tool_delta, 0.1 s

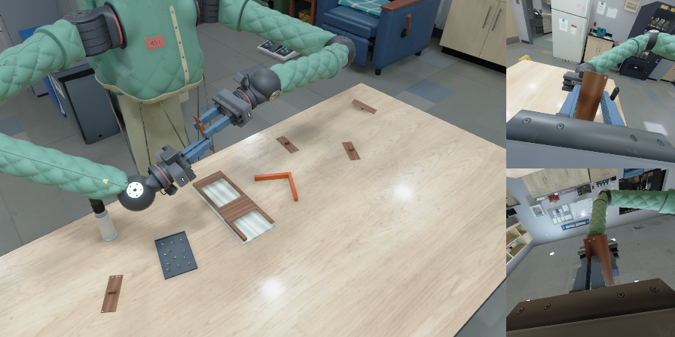R -137 590 794, 76 -24 60, -62 0 78, 4. L -139 556 813, -76 24 -60, -62 0 78, 38. Base. Camera 1693, -2 65 76, 100 2 0

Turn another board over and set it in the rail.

R500500499500500500516 L500500500500500500497
